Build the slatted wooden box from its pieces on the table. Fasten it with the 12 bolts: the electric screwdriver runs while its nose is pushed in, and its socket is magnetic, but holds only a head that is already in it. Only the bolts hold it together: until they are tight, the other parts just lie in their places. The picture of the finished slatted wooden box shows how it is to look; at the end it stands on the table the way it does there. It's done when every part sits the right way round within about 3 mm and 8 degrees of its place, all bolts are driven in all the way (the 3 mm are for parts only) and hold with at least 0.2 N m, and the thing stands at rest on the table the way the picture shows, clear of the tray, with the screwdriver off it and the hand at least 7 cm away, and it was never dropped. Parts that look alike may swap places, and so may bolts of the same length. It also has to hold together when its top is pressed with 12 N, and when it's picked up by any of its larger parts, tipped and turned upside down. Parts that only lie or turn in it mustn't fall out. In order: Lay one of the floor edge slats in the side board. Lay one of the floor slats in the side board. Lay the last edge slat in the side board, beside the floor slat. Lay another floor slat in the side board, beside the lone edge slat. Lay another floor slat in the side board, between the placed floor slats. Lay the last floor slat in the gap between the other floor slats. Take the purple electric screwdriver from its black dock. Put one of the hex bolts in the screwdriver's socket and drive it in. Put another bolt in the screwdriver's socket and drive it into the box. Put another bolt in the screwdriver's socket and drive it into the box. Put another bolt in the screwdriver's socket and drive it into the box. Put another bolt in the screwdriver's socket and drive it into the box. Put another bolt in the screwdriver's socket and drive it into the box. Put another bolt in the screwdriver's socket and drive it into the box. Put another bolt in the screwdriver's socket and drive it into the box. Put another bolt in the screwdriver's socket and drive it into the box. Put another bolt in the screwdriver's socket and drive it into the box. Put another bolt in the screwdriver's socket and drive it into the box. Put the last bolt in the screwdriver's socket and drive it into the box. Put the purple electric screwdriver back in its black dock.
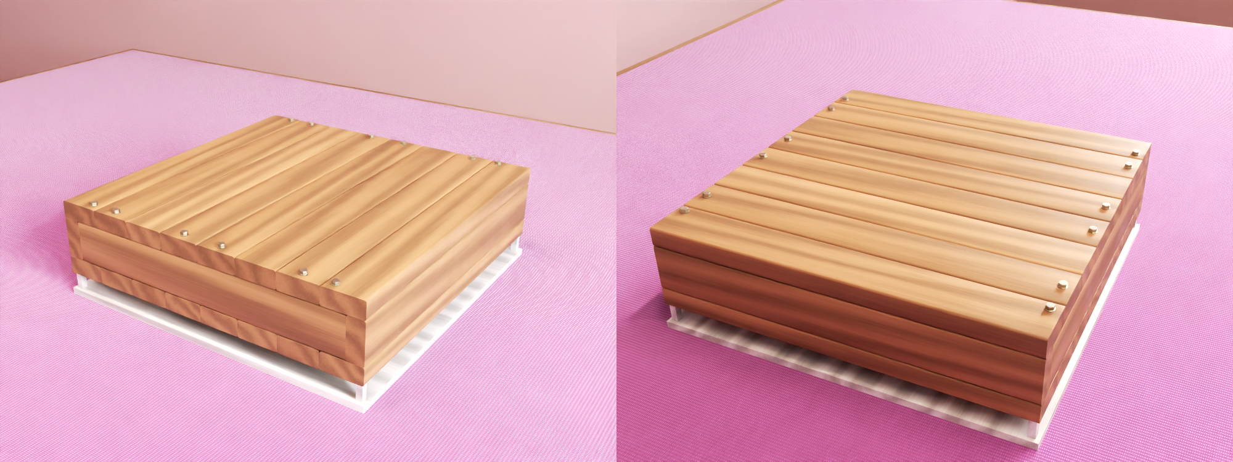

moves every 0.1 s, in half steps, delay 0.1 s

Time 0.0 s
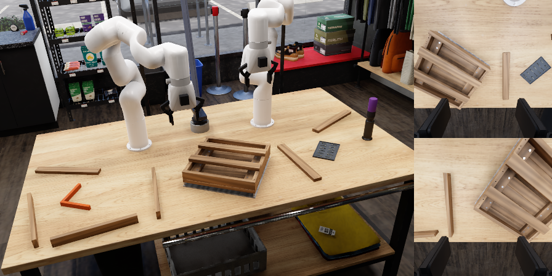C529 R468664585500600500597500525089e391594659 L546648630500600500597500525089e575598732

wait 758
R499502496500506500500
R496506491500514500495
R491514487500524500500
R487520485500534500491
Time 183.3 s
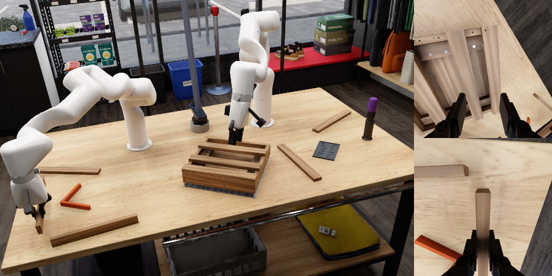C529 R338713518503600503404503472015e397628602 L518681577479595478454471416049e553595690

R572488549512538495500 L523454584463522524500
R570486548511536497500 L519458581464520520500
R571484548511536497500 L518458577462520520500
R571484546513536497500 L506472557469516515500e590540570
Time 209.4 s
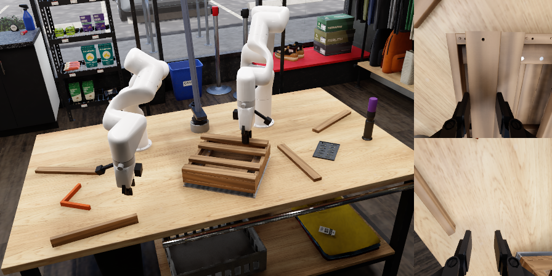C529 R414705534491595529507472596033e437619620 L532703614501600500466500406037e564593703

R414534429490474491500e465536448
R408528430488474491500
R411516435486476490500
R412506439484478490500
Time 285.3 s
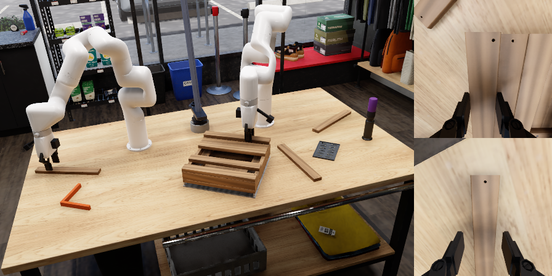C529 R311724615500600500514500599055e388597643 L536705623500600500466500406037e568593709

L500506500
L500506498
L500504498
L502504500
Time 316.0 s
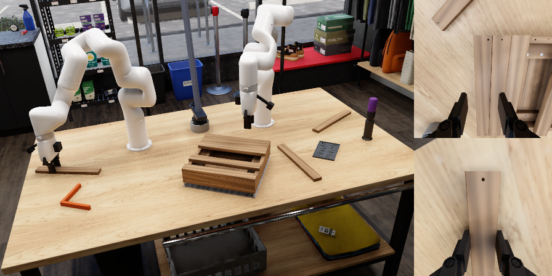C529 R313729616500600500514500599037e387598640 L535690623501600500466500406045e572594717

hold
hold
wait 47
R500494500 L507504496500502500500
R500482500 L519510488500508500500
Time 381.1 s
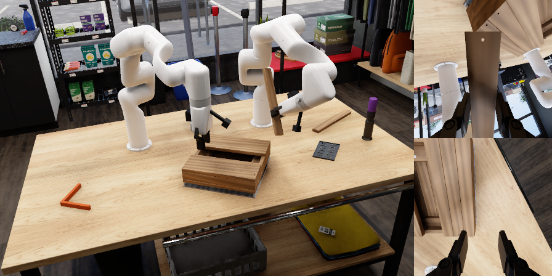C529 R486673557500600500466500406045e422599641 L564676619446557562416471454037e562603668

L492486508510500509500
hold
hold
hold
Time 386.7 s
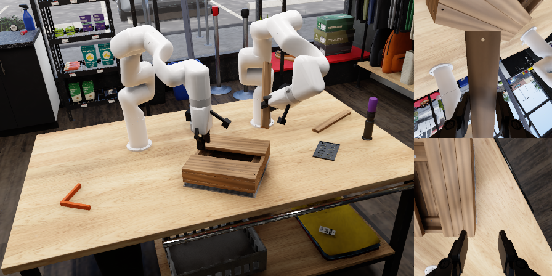C529 R487673557500600500466500406045e422599641 L553668619448559562416452476037e561600674

L446478485458534512500
L450482484460534511500
L450486486460536511500
L451490490461538509500
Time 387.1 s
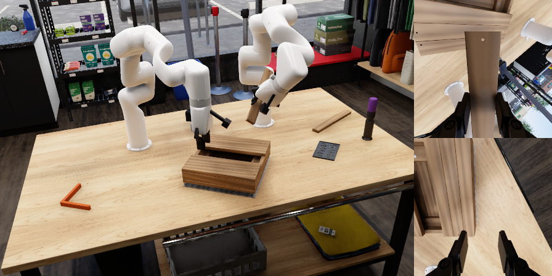C529 R487673557500600500466500406045e422599641 L543664616456572553420442513037e560596684

L450492492463538507500
L449494489464540505500
L450496486464540505500
L448500487464544504500
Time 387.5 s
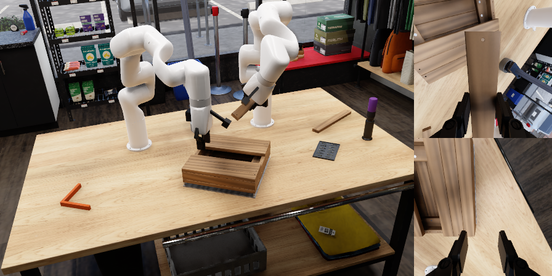C529 R486673557500600500466500406045e422599641 L533662614465583543432446549037e560594691

L451506490467544502500
L449512491469544501500
L451518490469544499500
L450526492472546497500
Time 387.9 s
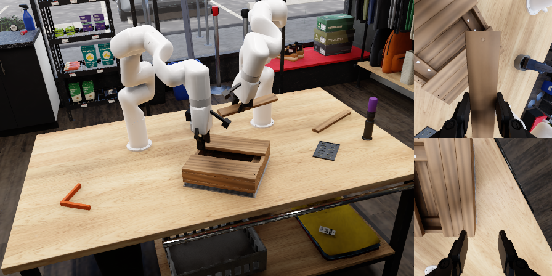C529 R486673557500600500466500406045e422599641 L522663611475592531455460580037e560593695

L451530490472546497500
L449542489472548495500
L450556488475546494500
L450574488476546490500
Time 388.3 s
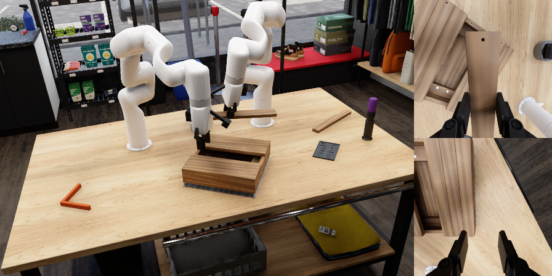C529 R486673557500600500466500406045e422599641 L512670609485597519485479597037e558593696

L451590490478546490500
L454598493480546491500
L463594493482538491500
L472586495485530492500
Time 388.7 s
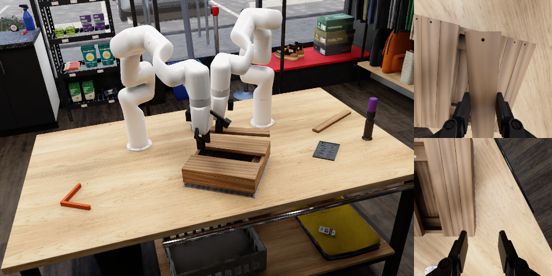C529 R487673557500600500466500406045e422599641 L502687607496600507517494598037e553594692

L483570496489520495500
L492554498495510497500
L498534500
L502516500
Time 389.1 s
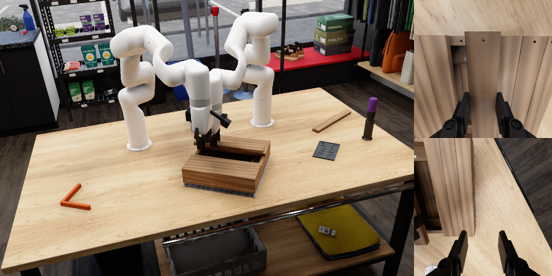C529 R486673557500600500466500406045e422599641 L497701606500600500534500594037e549596688

hold
hold
hold
hold
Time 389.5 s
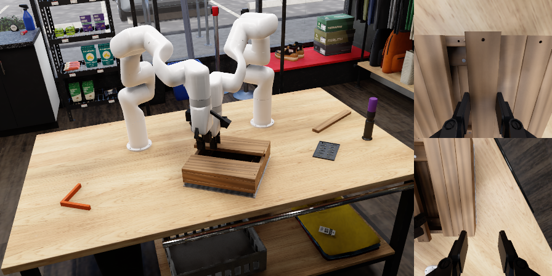C529 R486673557500600500466500406045e422599641 L497704606501600500533500594037e549596687

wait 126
L500502500
L501506502
L501512502500502500500
L502512500
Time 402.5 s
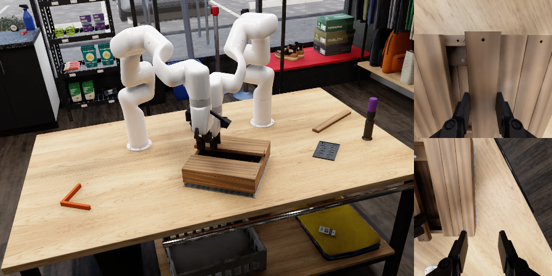C529 R487673557500600500466500406045e422599641 L497704607501600500533500594037e549596687

L500508498
L500506500
L500508502
L500508502
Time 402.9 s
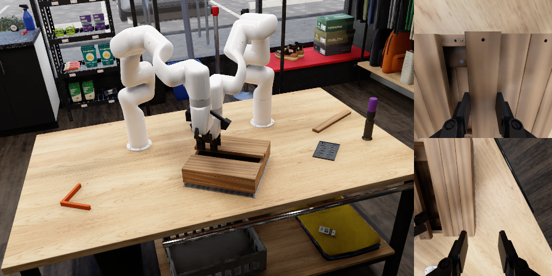C529 R486673557500600500466500406045e422599641 L497706607500600500534500594037e548597686

L501506502
L502504500
L502504500
L502504500
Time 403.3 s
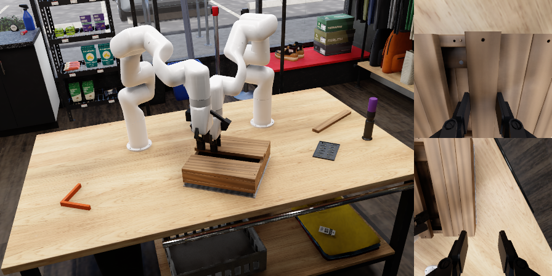C529 R486673557500600500466500406045e422599641 L497708607500600500534500594037e548597686

L502504500
hold
L500504500
hold
hold
L500500500
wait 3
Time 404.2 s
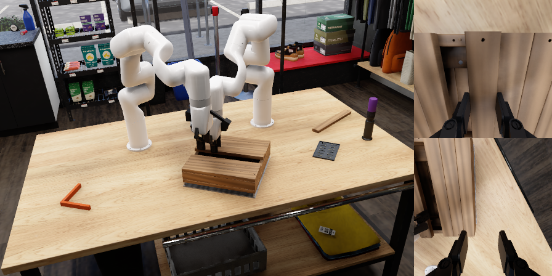C529 R486673557500600500466500406045e422599641 L498708607500600500534500594037e548597685

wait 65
L500500500500500500515
L500500500500500500508
hold
hold
hold
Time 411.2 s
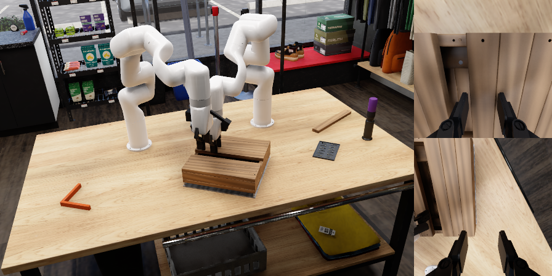C529 R486673557500600500466500406045e422599641 L498708607500600500534500594046e548597685

L500490500
L500476500
L500450498
L502430500
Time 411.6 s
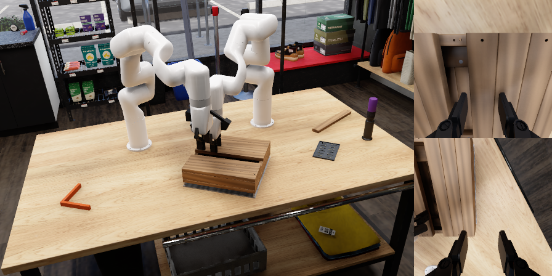C529 R487673557500600500466500406045e422599641 L498706607500600500534500594045e548597686

L517428508500496500500
L539446524500492500504
L567476537500486498500
L584496545500484500500
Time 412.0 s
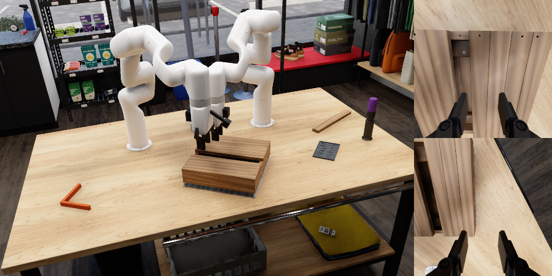C529 R487673557500600500466500406045e422599641 L500694608500600500532500595045e554594694

L595512548502482500500
L600516545502480500500
L598516538500478498500
L594518529500478498500
